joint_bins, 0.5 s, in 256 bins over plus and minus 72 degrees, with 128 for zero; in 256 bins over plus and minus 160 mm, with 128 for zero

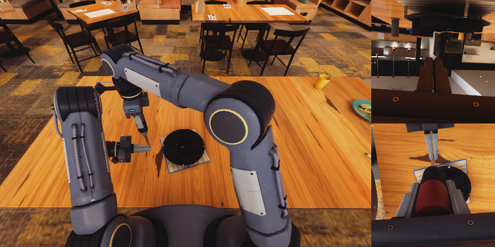R joints -52 50 -1 58 -12 88 -47, 410 165 310, 0 1 -100, 99 17 0, 37. L joints 1 54 -45 110 75 96 10, 409 176 114, 18 -96 -24, 98 18 0, 2. Torso joints 479. Base. Head 0 50. Camera 50 2 728, 64 0 -77, 0 -100 0

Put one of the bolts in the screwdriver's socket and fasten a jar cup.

129 128 128 133 128 123 128 1 128 128 128 128 128 128 128 0 128 128 128 128 128 128
